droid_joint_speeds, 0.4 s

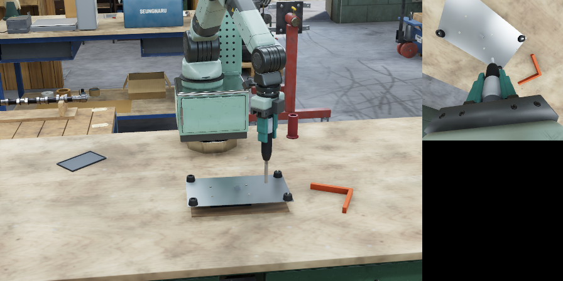R joints -7 41 11 89 -10 51 -20, 520 108 232, -1 0 -100, -67 75 1, 31. Camera 2013 -197 838, -92 9 -38, 10 99 -2

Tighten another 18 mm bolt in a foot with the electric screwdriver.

[-0.23, 0.29, -0.01, -0.55, -0.02, 0.25, 0.16, 1.00]
